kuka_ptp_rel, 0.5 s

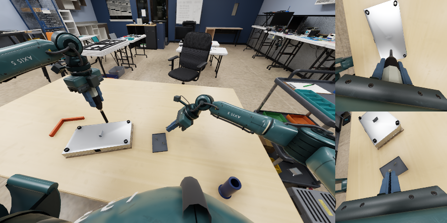R joints 70 21 -80 85 -80 59 -31, 465 68 107, -11 65 -75, 99 -2 -17, 3. L joints 112 69 -100 100 -81 99 114, 437 374 251, 0 0 -100, 99 -13 0, 33. Torso joints 349. Base. Head 10 41. Camera 113 14 525, 74 13 -66, 17 -98 0

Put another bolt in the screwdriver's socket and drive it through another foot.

R: PTP_REL {A1 -13.97, A2 3.17, A3 17.81, A4 -8.88, A5 26.01, A6 12.56, A7 -42.50}
R: GRIP(4.9)
L: PTP_REL {A1 2.17, A2 -14.31, A3 2.19, A4 3.26, A5 6.55, A6 -0.69, A7 6.18}
L: GRIP(0.0)
SET_torso({t1 -1.5})
